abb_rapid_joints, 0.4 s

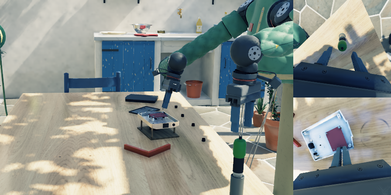R joints 53 17 -76 113 41 -94 81, 617 159 108, 28 15 -95, 8 -99 -14, 6. L joints 34 100 -50 88 99 -75 -60, 534 905 246, 0 0 -100, 77 63 0, 60. Torso joints 726. Camera 951 1983 593, -13 -96 -24, -99 13 2
T_ROB_R: MoveAbsJ [53.0,16.8,-75.8,112.8,41.4,-94.1,81.4], vmax, fine, tool0;
T_ROB_R: g_MoveTo 6.0;
T_ROB_L: MoveAbsJ [34.5,99.6,-49.6,87.8,98.6,-75.4,-60.2], vmax, fine, tool0;
T_ROB_L: g_MoveTo 59.5;
Set_torso [725.6];

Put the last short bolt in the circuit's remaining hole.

T_ROB_R: MoveAbsJ [56.6,13.0,-79.9,108.5,45.7,-95.1,70.4], vmax, fine, tool0;
T_ROB_R: g_MoveTo 0.0;
T_ROB_L: MoveAbsJ [34.4,99.7,-49.7,87.9,98.6,-75.2,-60.2], vmax, fine, tool0;
Set_torso [727.1];
